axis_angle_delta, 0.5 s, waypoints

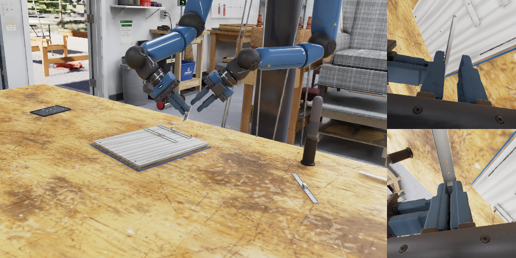R 473 -70 920, -35 61 -71, 35 -62 -71, 7. L 419 -56 927, 35 -60 -71, -37 61 -70, 21. Base. Camera 1425 594 1244, -79 -52 -32, -56 83 5

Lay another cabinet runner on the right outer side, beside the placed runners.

right position: -0.1 -2.9 -1.8; rotation: -0.33 -0.75 0.57 13.1; gripper: 0.0
left position: -1.8 12.4 -0.1; rotation: 0.31 0.76 0.57 13.5; gripper: 7.0
base: 0.0 0.0 0.0
